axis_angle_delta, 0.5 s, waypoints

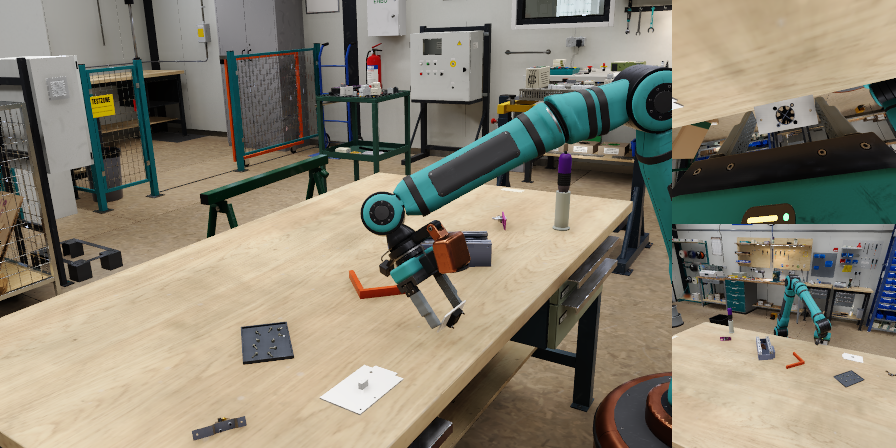R 554 392 819, -60 11 -79, -18 -98 1, 83. Base. Camera 205 1479 1361, 45 -84 -30, -89 -46 -5

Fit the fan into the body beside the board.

position: 4.3 -9.6 3.4; rotation: -0.63 -0.05 -0.77 36.8; gripper: 7.7
